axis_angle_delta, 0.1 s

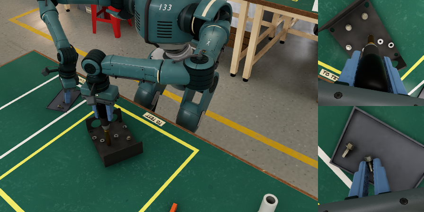R 397 -260 17, 18 -10 -98, -46 -89 0, 10. L 475 71 164, 0 0 -100, 33 -94 0, 36. Base. Camera 961 697 867, -59 -47 -65, -62 79 -1

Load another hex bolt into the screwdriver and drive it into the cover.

right position: 0.0 0.0 -0.2; rotation: -0.62 0.79 0.00 0.5; gripper: 0.2
left position: 0.0 0.0 -0.6; rotation: -0.89 0.46 -0.02 0.4; gripper: 0.0
base: 0.0 0.0 0.0
